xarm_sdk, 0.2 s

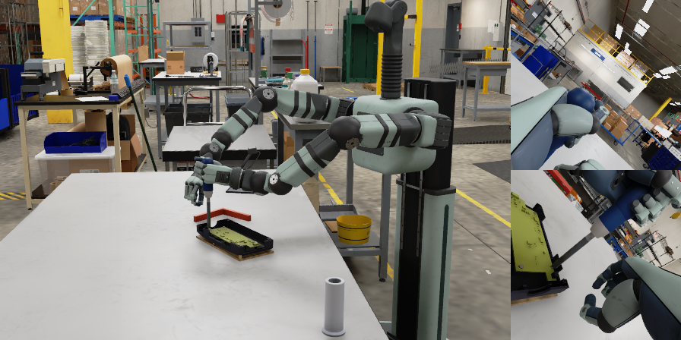R 685 -105 85, 23 23 -95, 67 67 32, 4, tips 14 27 90, 15 51 91, 6 36 63, -9 33 55. L 690 -78 224, 33 -93 14, -93 -35 -12, 0, tips 30 -54 86, 16 -29 64, 5 -27 62, -7 -24 57. Base. Camera 1300 1561 589, -43 -88 -22, -90 44 -1
right.set_servo_cartesian([685.3, -105.2, 85.3, 161.2, -0.2, 134.9])
right.set_gripper_position(41)
right.move_thumb(14.4, 27.2, 90.3)
right.move_index(15.1, 51.2, 91.2)
right.move_middle(5.7, 36.2, 62.6)
right.move_ring(-8.6, 33.5, 55.1)
left.set_servo_cartesian([690.4, -77.7, 224.1, -40.1, -79.6, 150.2])
left.set_gripper_position(0)
left.move_thumb(30.4, -54.4, 86.1)
left.move_index(16.2, -29.1, 63.6)
left.move_middle(4.6, -27.0, 61.7)
left.move_ring(-7.4, -23.7, 57.5)
base.move(0.0, 0.0, 0.0)

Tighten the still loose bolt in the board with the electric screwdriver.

right.set_servo_cartesian([685.1, -105.1, 85.4, 161.2, -0.2, 134.9])
right.set_gripper_position(39)
right.move_thumb(14.5, 27.0, 90.3)
right.move_index(15.2, 50.3, 91.2)
right.move_middle(5.7, 36.2, 62.2)
right.move_ring(-8.7, 34.0, 54.3)
left.set_servo_cartesian([689.8, -77.9, 223.3, -41.1, -80.1, 151.2])
left.move_thumb(27.7, -63.8, 80.2)
left.move_index(16.5, -36.0, 41.5)
left.move_middle(4.6, -37.0, 45.7)
left.move_ring(-9.1, -37.7, 44.0)
base.move(0.0, 0.1, 0.0)
